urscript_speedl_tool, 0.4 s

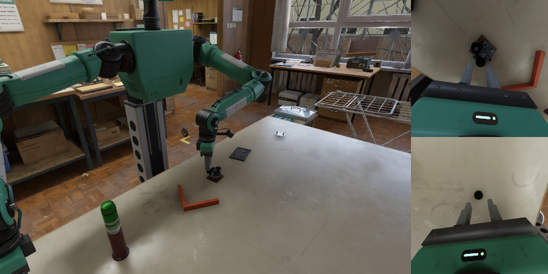R -438 538 328, 0 100 0, -73 0 69, 39. L 1 539 815, 0 100 0, -12 0 -99, 31. Base. Camera 602, -1 45 89, 100 2 0

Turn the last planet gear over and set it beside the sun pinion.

speedl(in_tool([0.000, 0.000, 0.000, 0.00, 0.00, 0.00]), a=5) # right
rq_move(165) # right
speedl(in_tool([0.000, 0.000, -0.020, 0.00, 0.00, 0.00]), a=5) # left
rq_move(184) # left
set_base([0.000, 0.000, 0.000])
